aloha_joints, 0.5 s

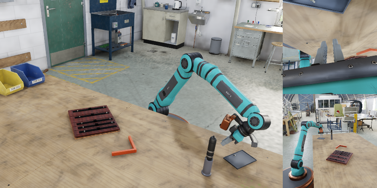R joints -61 28 80 -18 103 151, 481 617 70, 1 -60 -80, 100 2 0, 16. Base. Camera 1671 808 858, -77 -47 -43, -54 84 5
[-1.069, 0.491, 1.398, -0.313, 1.792, 2.638, 0.14, 0.000, 0.000, 0.000]

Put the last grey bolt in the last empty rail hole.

[-1.146, 0.609, 1.270, -0.400, 1.842, 2.552, 0.14, 0.000, 0.000, 0.000]
